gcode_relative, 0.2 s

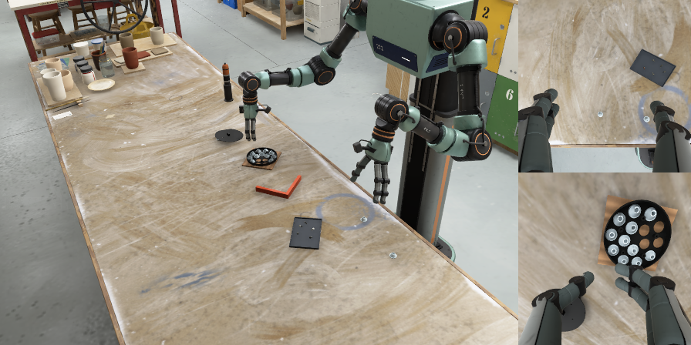R 518 -369 78, 3 4 -100, 56 83 5, 29, tips 0 -24 146, 12 23 147, -12 23 147. L 503 359 257, 36 10 -93, -14 -98 -16, 126, tips 0 75 145, 12 -74 147, -12 -74 147. Base. Camera 1250 1246 1108, -35 -75 -57, -89 46 -6

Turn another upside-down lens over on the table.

T1 G91 G1 X-16.3 Y-28.8 Z-0.5 A0.1 B0.3 C-14.2 S29.5
